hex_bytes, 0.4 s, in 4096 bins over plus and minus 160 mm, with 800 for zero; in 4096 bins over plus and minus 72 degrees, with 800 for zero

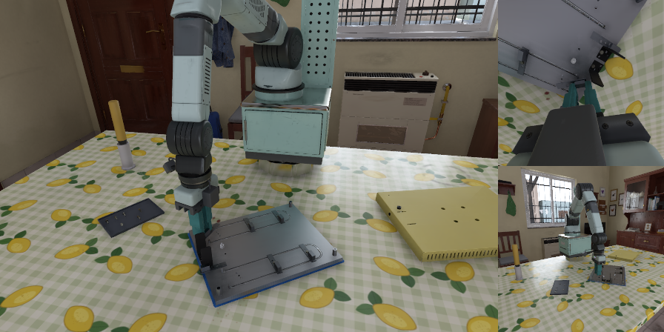R -124 467 593, 0 100 0, -50 0 -87, 17. Camera 1282, -2 46 89, 100 4 0

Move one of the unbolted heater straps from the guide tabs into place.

8C87417F17F97FE3C5FEB
